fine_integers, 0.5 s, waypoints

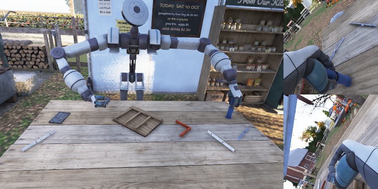R 608 -190 162, 18 98 8, 98 -17 -12, 0, tips 24 50 133, 28 65 135, 9 55 82. L 584 806 129, -8 15 -98, -98 -19 5, 22, tips 22 -31 153, 34 -74 154, 9 -73 154. Base. Camera 1712 -74 750, -90 10 -43, 8 100 5
60844,-18978,16228,-13141,-9746,-12916,0,2390,4980,13331,2781,6463,13540,898,5529,8164,58433,80595,12905,-23587,19564,2457,2224,2179,-3082,15282,3392,-7415,15429,935,-7277,15438,0,0,0

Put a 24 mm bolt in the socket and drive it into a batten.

60817,-19013,16224,-13136,-9751,-12923,0,2397,5245,13185,2782,6300,13501,899,5489,8188,58196,80556,16142,-23606,19578,2471,767,2373,-5558,14638,3149,-6081,14968,806,-5821,14784,-2,0,0
